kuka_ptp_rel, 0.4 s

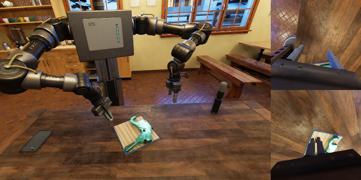R joints 70 23 -113 117 -47 -35 129, 364 -71 80, 10 33 -94, -66 73 18, 8. L joints 78 53 -103 121 -74 -18 51, 389 335 142, 0 0 -100, 97 -26 0, 80. Torso joints 829. Base. Camera 938 -85 572, -83 26 -49, 33 94 -5

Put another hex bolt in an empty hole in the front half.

R: PTP_REL {A1 0.42, A2 -16.56, A3 -1.37, A4 -6.27, A5 -5.62, A6 -7.88, A7 -3.08}
R: GRIP(0.2)
L: PTP_REL {A1 -0.12, A2 -0.04, A3 -0.03, A4 -0.15, A5 0.11, A6 -0.08, A7 -0.12}
SET_torso({t1 0.9})
